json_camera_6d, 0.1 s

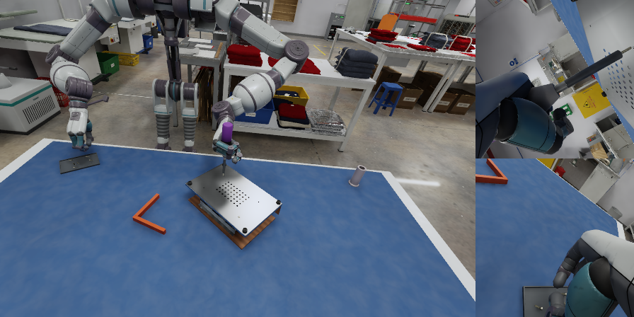R -658 -47 1003, -10 80 59, 6 60 -80, 0, tips 24 44 133, 27 74 135, 9 54 93. L 15 -10 796, 71 53 -46, 68 -37 63, 0, tips 48 -74 130, 29 -47 86, 8 -47 84. Base. Camera 1461, 10 -80 -60
{"right": {"position": [-0.658, -0.047, 1.003], "rotation": [0.993, 0.044, 0.107, 0.060, 0.601, -0.797], "gripper": 0.000, "thumb": [0.024, 0.044, 0.133], "index": [0.027, 0.074, 0.135], "middle": [0.009, 0.054, 0.093]}, "left": {"position": [0.015, -0.010, 0.796], "rotation": [-0.159, 0.761, 0.629, 0.684, -0.374, 0.626], "gripper": 0.000, "thumb": [0.048, -0.074, 0.130], "index": [0.029, -0.047, 0.086], "middle": [0.008, -0.047, 0.084]}, "base": [0.000, 0.000, 0.000]}

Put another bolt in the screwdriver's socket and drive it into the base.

{"right": {"position": [-0.659, -0.047, 1.003], "rotation": [0.993, 0.043, 0.107, 0.059, 0.601, -0.797], "gripper": 0.000, "thumb": [0.024, 0.044, 0.133], "index": [0.027, 0.073, 0.135], "middle": [0.008, 0.055, 0.092]}, "left": {"position": [0.014, -0.010, 0.798], "rotation": [-0.165, 0.757, 0.632, 0.684, -0.374, 0.627], "gripper": 0.000, "thumb": [0.046, -0.078, 0.128], "index": [0.031, -0.057, 0.071], "middle": [0.008, -0.058, 0.072]}, "base": [0.000, 0.000, 0.000]}
